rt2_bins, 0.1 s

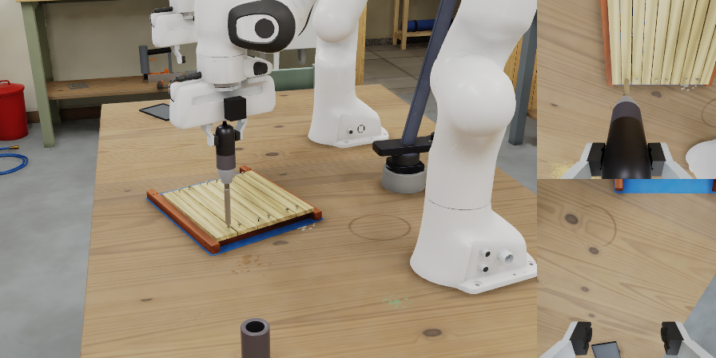R 440 -330 259, -5 14 -99, 93 36 0, 60. L 439 182 224, 1 0 -100, -93 -36 -1, 36. Camera 587 1299 625, -18 -90 -40, -98 21 -2

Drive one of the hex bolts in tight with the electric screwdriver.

0 128 128 128 128 128 128 63 128 128 128 128 128 128 255
